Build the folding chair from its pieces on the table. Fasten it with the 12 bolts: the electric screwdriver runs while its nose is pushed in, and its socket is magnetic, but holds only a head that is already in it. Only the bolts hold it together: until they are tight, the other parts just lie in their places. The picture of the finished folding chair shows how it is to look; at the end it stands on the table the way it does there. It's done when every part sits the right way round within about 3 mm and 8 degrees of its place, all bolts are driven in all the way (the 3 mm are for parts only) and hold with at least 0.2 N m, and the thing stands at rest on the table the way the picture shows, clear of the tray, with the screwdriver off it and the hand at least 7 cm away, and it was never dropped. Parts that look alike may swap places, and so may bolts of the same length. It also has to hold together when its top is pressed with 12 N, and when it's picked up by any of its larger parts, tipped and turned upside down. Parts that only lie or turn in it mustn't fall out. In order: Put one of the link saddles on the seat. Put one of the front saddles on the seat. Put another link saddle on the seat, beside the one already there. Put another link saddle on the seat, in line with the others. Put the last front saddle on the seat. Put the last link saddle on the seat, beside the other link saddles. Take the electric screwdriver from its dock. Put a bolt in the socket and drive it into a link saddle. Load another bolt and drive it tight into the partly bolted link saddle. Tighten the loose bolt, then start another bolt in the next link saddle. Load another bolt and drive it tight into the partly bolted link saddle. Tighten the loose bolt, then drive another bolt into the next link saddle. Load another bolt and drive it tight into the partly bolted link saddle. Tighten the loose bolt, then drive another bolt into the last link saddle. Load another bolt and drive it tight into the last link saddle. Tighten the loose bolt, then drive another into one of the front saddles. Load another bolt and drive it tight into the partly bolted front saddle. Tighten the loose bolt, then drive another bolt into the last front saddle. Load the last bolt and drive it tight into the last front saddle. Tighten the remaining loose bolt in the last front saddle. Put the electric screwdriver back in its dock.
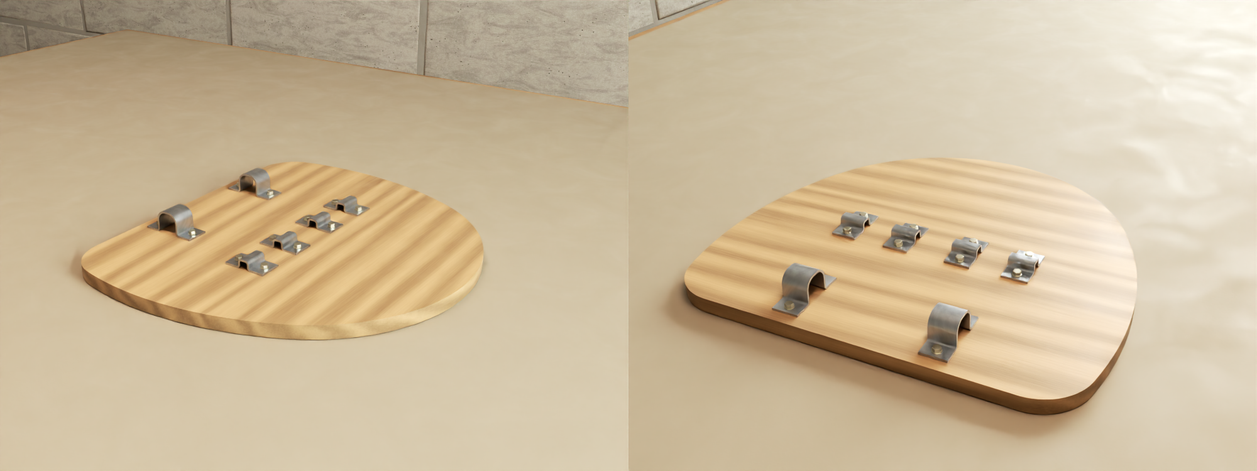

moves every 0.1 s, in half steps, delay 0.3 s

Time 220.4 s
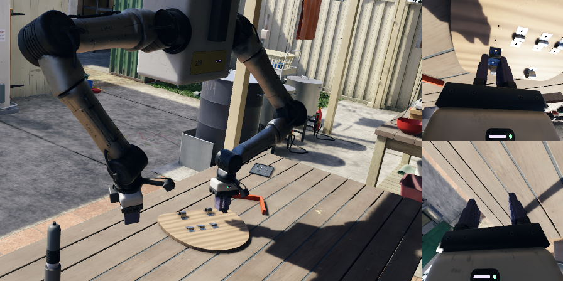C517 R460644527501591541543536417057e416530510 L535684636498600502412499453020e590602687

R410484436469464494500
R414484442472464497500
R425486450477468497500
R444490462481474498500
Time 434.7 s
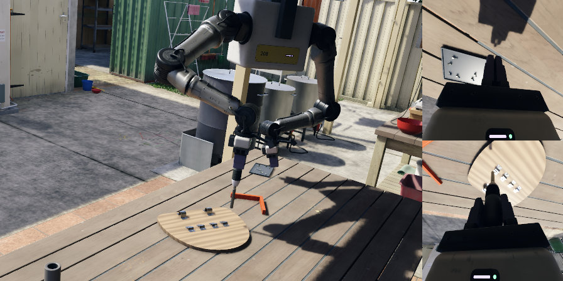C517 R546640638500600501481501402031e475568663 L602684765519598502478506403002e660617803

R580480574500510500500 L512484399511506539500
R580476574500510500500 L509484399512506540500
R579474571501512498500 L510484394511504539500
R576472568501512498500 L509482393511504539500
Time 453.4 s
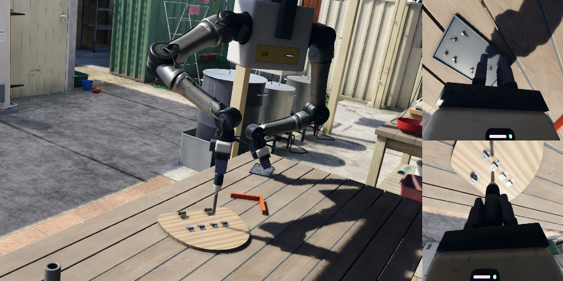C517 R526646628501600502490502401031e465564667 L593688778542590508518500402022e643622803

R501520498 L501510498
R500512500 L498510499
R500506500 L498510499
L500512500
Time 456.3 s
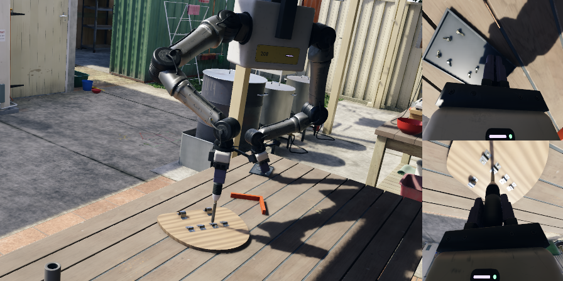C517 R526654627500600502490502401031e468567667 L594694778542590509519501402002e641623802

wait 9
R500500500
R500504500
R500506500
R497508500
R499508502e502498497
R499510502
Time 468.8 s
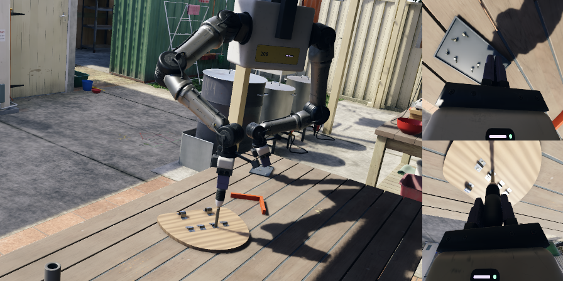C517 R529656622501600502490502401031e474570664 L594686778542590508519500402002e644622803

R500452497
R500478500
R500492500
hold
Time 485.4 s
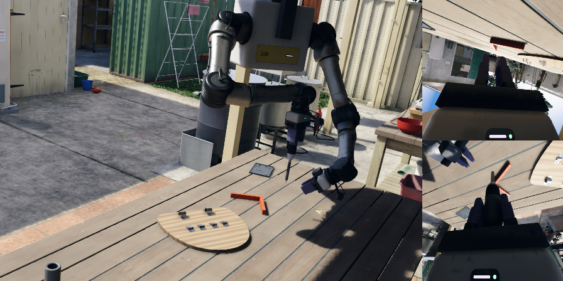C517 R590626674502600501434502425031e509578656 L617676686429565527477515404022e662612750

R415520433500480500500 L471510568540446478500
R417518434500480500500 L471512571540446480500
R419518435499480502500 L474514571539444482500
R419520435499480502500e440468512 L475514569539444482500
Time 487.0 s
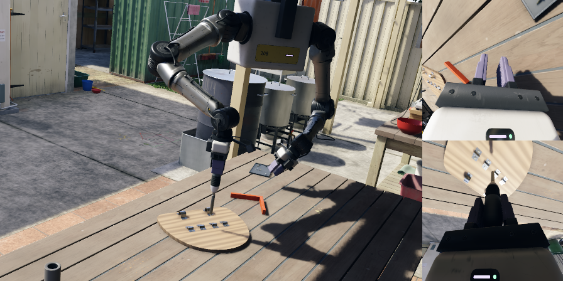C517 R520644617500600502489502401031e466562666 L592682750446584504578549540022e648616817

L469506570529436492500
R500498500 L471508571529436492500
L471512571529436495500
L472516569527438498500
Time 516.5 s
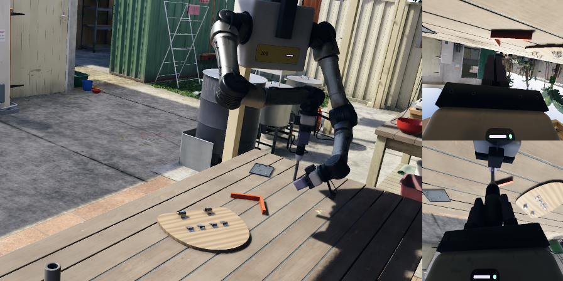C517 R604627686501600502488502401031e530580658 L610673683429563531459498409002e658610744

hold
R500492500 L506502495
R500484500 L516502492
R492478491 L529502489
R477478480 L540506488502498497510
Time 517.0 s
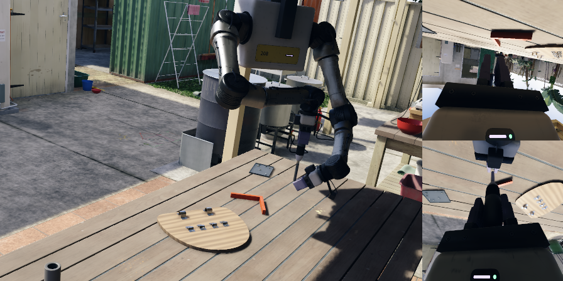C517 R604627685501600501488501401031e530580657 L610673683429563531459498409012e658610743

R454488465 L534508498510488493500
R432504451 L518508516520476487500
R419516445 L498512542529464482500
R414522442 L483514558536456480500
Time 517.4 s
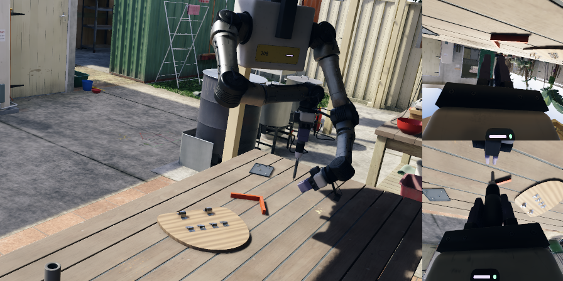C517 R601623683501600501488501401031e524578655 L617674681429564531461500408012e660609742

R413522439 L476512567540450478500
R415522437e406474504 L473510568541448476500
R413520436499498502500 L473510568541446476500
R413518433 L475512569540446478500
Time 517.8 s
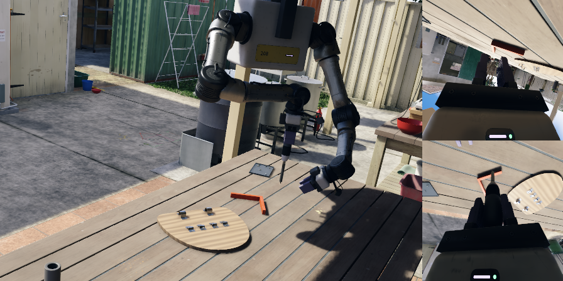C517 R584627671501600501488501401031e503575655 L616677691430567525489525404022e664613755

R411520435 L475512569540444480500
R411520435 L475510569539444482500
R411520435500500500500 L475510569539444482500
R411520435 L475510569537444481500
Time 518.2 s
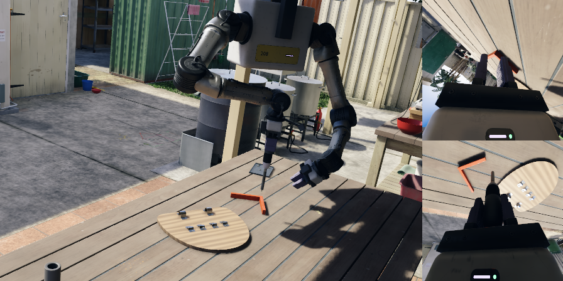C517 R565632657501600501489501401031e485569658 L611679707434573519532550419022e665616771

R412520438 L474510571536442482500
R413518439500498500500e454474518 L472510572537442485500
R415518440 L472510572537442485500
R415518440 L475510569535440487500
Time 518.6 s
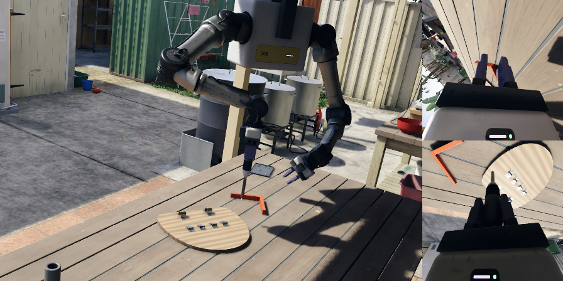C517 R546637643501600501489501401031e471564663 L605680723438577513567560456022e663618787

R415518443 L475510566535440487500
R419518441 L472510569535440487500
R435514450 L471506568534438488500
R456510466 L472504567533438490500
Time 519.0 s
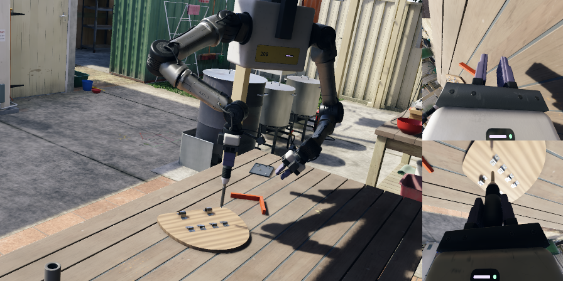C517 R528641631501600502490502400031e463560667 L599682739442581507582558506022e657618804

R479506484 L473502568530438490500
L475502569530438490500
L477504570530438493500
R500498500 L476504567529436495500
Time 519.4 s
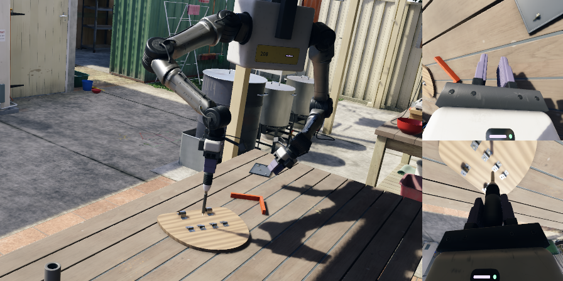C517 R515644622501600501490501400031e461560668 L592682754447585503572543554022e647615822

L475508569529436495500
L472512569529436495500
L472518567526438495500
L474522563524442495500
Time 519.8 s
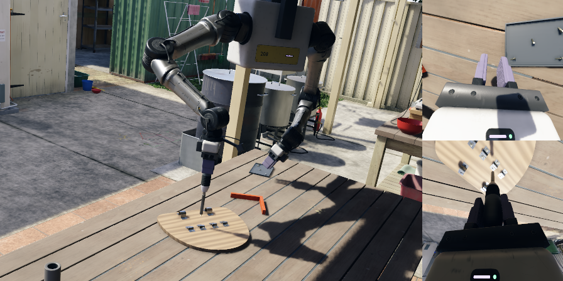C517 R515644621501600501490501400031e461560668 L586682768452588498539524589022e632608839

L481520551520454497500
L489514534514468498500
L495508516507482498500
L498504506
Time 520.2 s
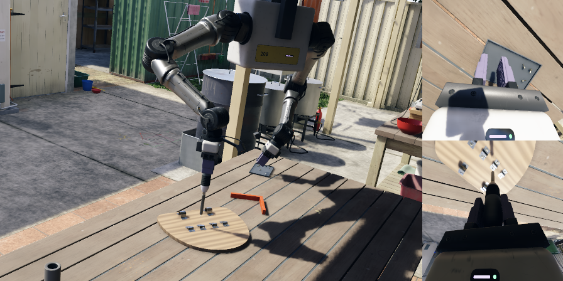C517 R515644621501600501490501400031e461560668 L580686781456590495497505600022e616599849

hold
hold
hold
hold
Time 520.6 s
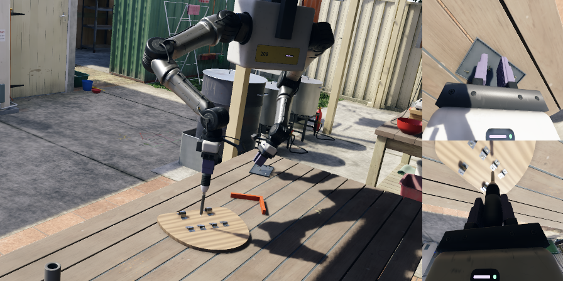C517 R515644621501600501490501400031e461560668 L579688784458590494486500599022e612597850

hold
hold
hold
hold
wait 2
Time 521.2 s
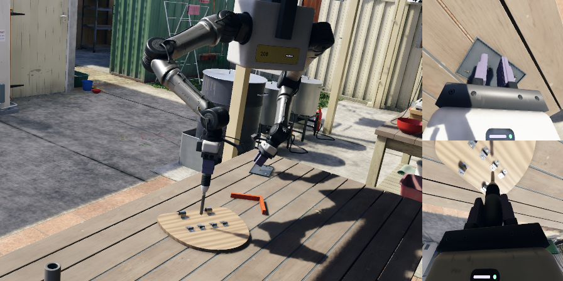C517 R515644621501600501490501400031e461560668 L579688784458590494486500599022e612597850

hold
hold
hold
hold
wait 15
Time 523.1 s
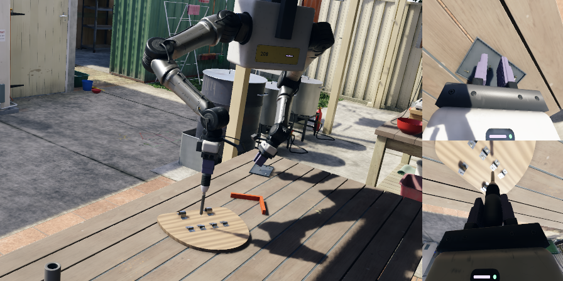C517 R515644621501600501490501400031e461560668 L579688784458590494486500599022e612597850

hold
hold
hold
hold
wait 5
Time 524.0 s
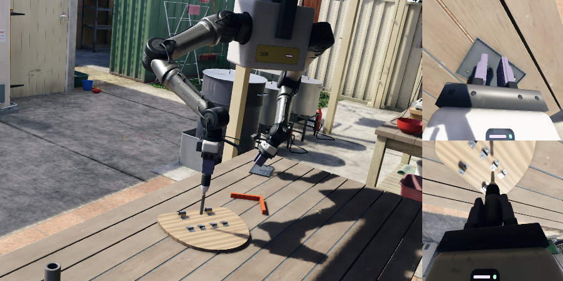C517 R515644621501600501490501400031e461560668 L579688784458590494486500599022e612597850

hold
hold
hold
hold
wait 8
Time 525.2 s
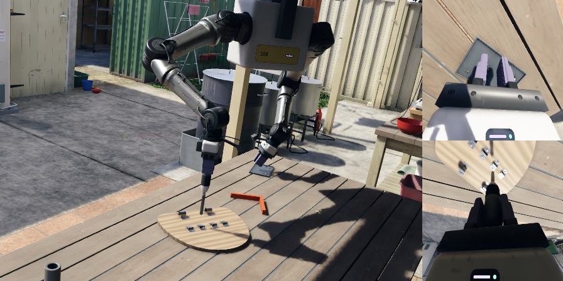C517 R515644621501600501490501400031e461560668 L579688784458590494486500599022e612597850

R500500500 L500500500500500500494
R500506500 L500502500
R500514500 L501504498
R502522501 L501506498
R503524500 L501508498500500500494
R503522500 L501510498
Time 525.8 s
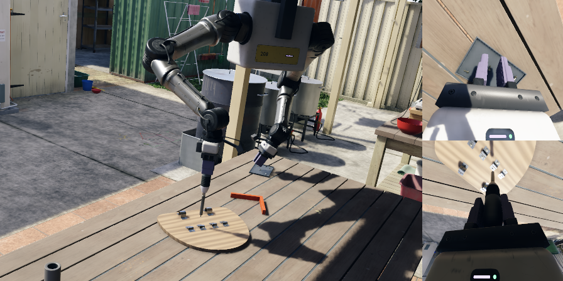C517 R515646622501600501490501401031e462561668 L579688784458590494486500599016e612597850

R501516498 L501512498
R498510499 L501514498
R498506499 L501512498
L500510500
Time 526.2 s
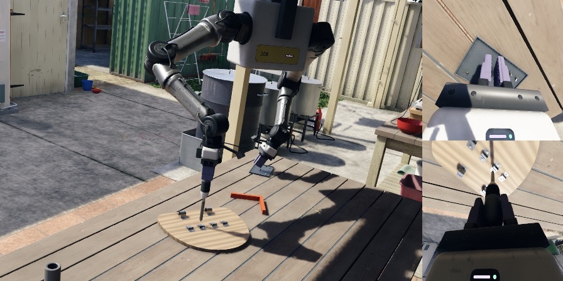C517 R515651622501600501490501400031e464563668 L579690784458590494486500599010e613598849

R500500500 L499508502500498500503
R498500499 L498506499500498500503
R498500499 L498504499500500500503
R501500498 L500504500500500500503
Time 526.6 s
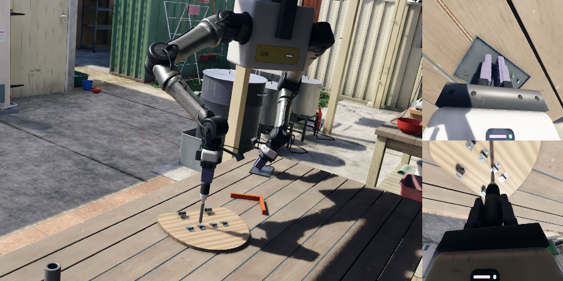C517 R515652622501600501490501400031e464564668 L579693784458590494486500599010e613599847

L500504500500500500503
R500502500 L500504500500500500496
L500504500
R498500499
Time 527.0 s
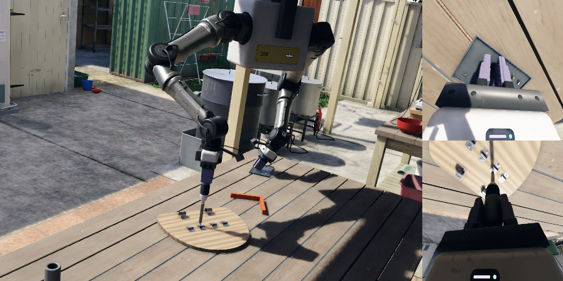C517 R515653621501600501490501400031e464564668 L579694784458590494485500599013e613600847

R498500499 L501502498500500500505
R500500500 L500504500
R500500500
hold
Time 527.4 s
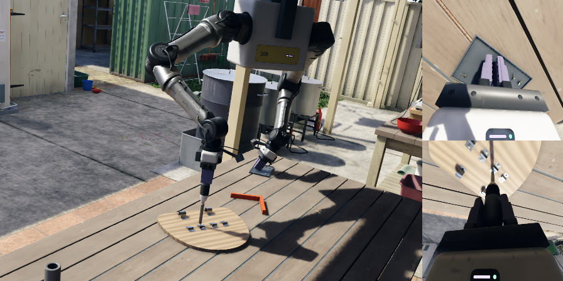C517 R515653621501600501490501400031e464564668 L579694784458590493485500599007e613600847

L500504500500500500497
hold
hold
hold
hold
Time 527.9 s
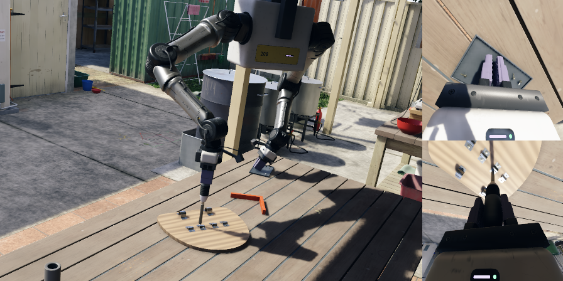C517 R515654622501600501490501400031e465564668 L579694784458590493485500599008e613600847

hold
L500504500500500500497
hold
R500498500
Re502494497 L500504500500500500504
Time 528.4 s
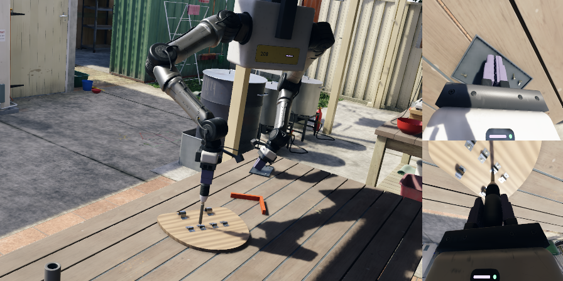C517 R515654621501600501490501400031e465564668 L579694784458590493485500599002e613600847

hold
hold
hold
hold
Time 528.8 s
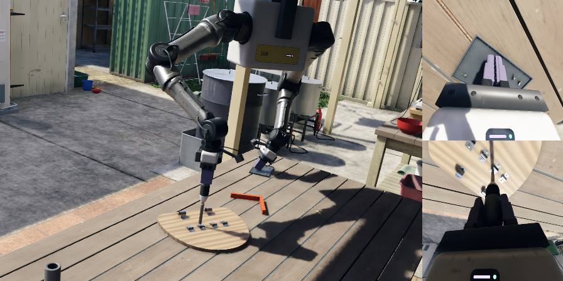C517 R515653621501600501490501400031e465564667 L579694784458590493485501599002e613600847

hold
hold
hold
hold
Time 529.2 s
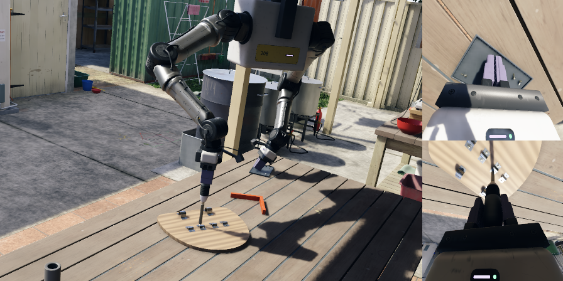C517 R515654622501600501490501400031e465564667 L579694784458590493485501599002e613600847

R500500500
R500502500
R500504500
R500506497
R500508497
R500508500
R500510500
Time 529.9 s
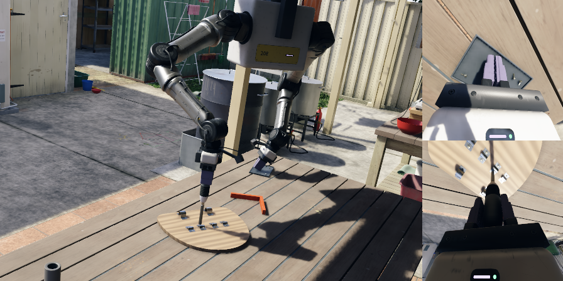C517 R515654622501600501490501400031e465564667 L579694784458590493485501599002e613600847

R500510500
hold
hold
hold
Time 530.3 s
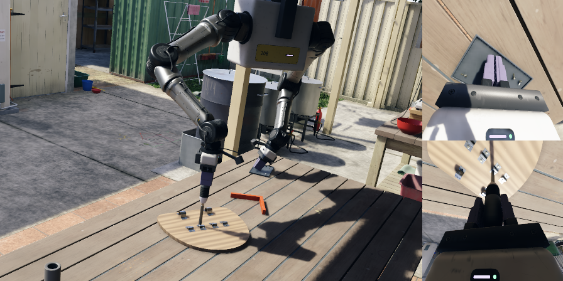C517 R515655621501600502490502401031e466565667 L579694784458590493485501599002e613600847

R499508502
hold
hold
hold
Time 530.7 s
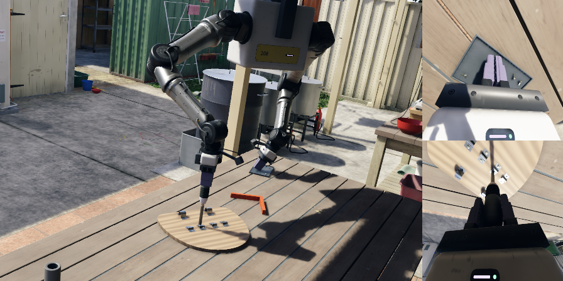C517 R515655621501600502490502401031e466565667 L579694784458590493485501599002e613600847

R502508501
hold
hold
R499508502
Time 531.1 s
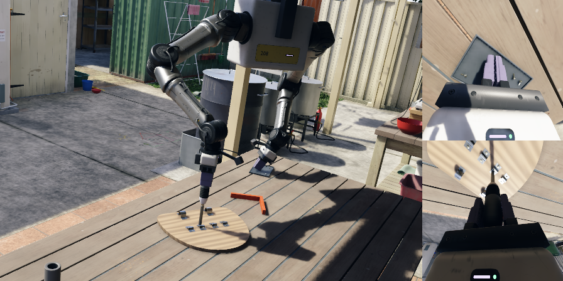C517 R515656621501600502490502401031e466565667 L579694784458590493485501599002e613600847

hold
hold
R500508500
hold
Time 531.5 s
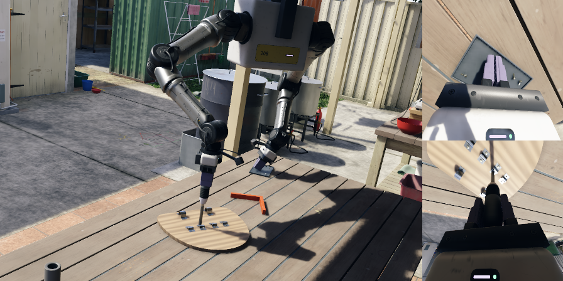C517 R515656621501600502490502401031e466565667 L579694784458590493485501599002e613600847

hold
R499508502
hold
hold
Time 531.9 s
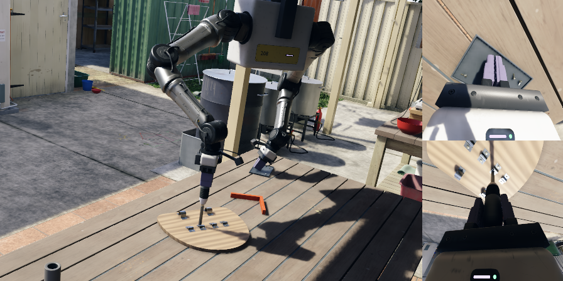C517 R515656621501600502490502401031e466565667 L579694784458590493485501599002e613600847

R500508500
hold
hold
hold
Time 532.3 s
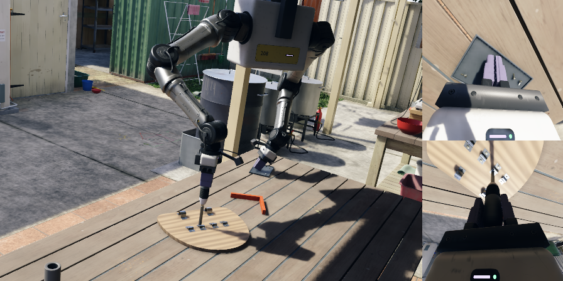C517 R515656621501600502490502401031e466565667 L579694784458590493485501599002e613600847

hold
R499508502
hold
hold
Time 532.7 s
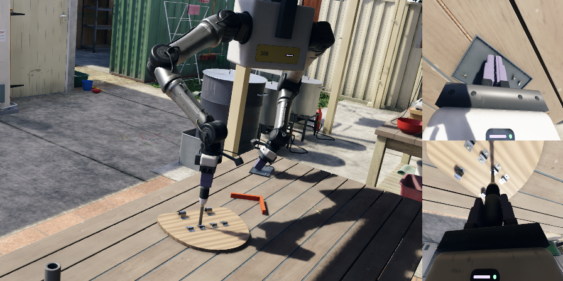C517 R515656621501600502490502401031e466565667 L579694784458590493485501599002e613600847

hold
hold
hold
R499498502
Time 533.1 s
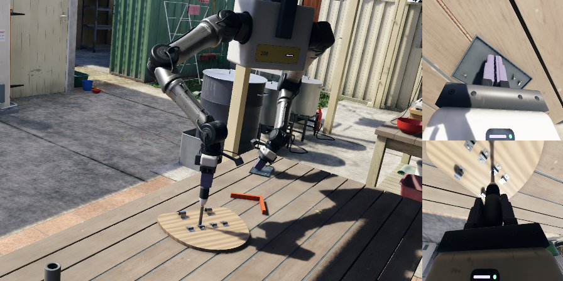C517 R515656621501600502490502400032e466565667 L579694784458590493485501599002e613600847

R499468502 L500500500
R501448498 L500496500
R507458488 L498486499
R511486479 L500476497
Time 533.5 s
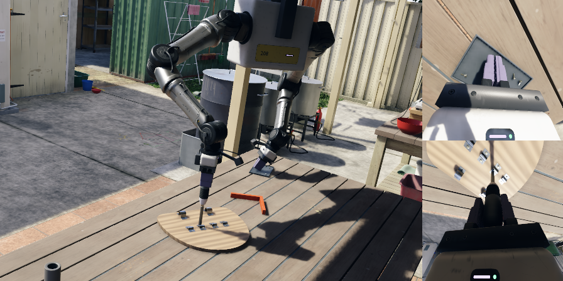C517 R515655621501600502490502401032e465564668 L579694784458590493485501599002e613600847

R517508475 L500472500
R515516477 L500474500
R508518486 L500478500
R502516494 L501486498
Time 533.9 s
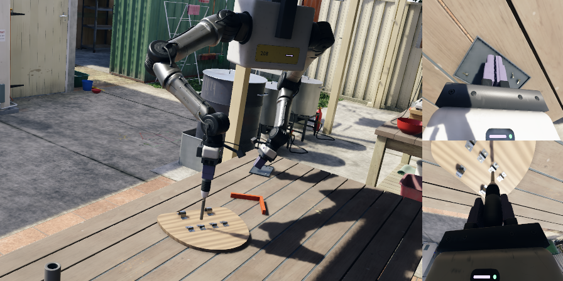C517 R516649619501600501490501401032e466563666 L579690784458590493485501599002e612598849

L498494499
hold
L498500499
hold
